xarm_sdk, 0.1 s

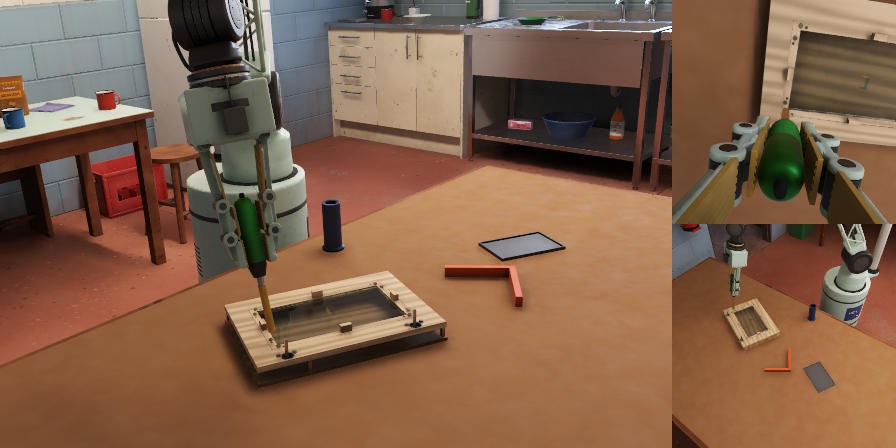R -105 -696 184, 6 -23 -97, 100 7 5, 31. Base. Camera -252 -1659 574, 26 90 -35, 95 -29 -5
arm.set_servo_cartesian([-104.7, -696.2, 183.7, 177.0, 13.3, 93.1])
arm.set_gripper_position(150)
base.move(0.0, 0.0, 0.0)

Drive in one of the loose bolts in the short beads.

arm.set_servo_cartesian([-105.2, -690.2, 177.6, 177.0, 13.3, 93.1])
arm.set_gripper_position(96)
